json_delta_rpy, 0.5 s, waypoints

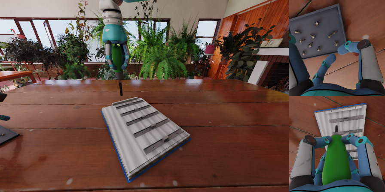R 550 -100 202, 1 -1 -100, -71 -71 0, 27, tips 0 -21 122, 20 0 122, 0 20 122, -21 0 122. L 503 312 31, 0 0 -100, -23 -97 0, 10, tips 0 12 111, 96 0 108, 0 -12 111, -94 0 111. Base. Head -24 25. Camera 162 -37 254, 83 -36 -42, -40 -92 0

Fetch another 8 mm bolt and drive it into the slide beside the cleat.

{"right": {"position": {"x": 0.0, "y": 0.0, "z": -36.0}, "rotation": {"roll": 0.0, "pitch": -0.1, "yaw": 0.0}, "grip": 0.10, "thumb": {"thumb_x": 0.0, "thumb_y": 30.9, "thumb_z": -21.4}, "index": {"index_x": -38.9, "index_y": 6.0, "index_z": -31.0}, "middle": {"middle_x": 2.0, "middle_y": -42.9, "middle_z": -39.0}, "ring": {"ring_x": 37.0, "ring_y": 6.0, "ring_z": -27.0}}, "left": {"position": {"x": 0.2, "y": 0.1, "z": -0.5}, "rotation": {"roll": -0.3, "pitch": 0.1, "yaw": 0.5}, "thumb": {"thumb_x": 0.0, "thumb_y": 0.1, "thumb_z": 0.0}, "index": {"index_x": 0.1, "index_y": 0.0, "index_z": -0.1}, "middle": {"middle_x": 0.0, "middle_y": -0.1, "middle_z": 0.0}, "ring": {"ring_x": -2.9, "ring_y": 0.0, "ring_z": -2.9}}, "base": {"forward": -0.1, "left": 0.0, "turn_left": 0.0}, "head": {"pan": -0.2, "tilt": 0.0}}
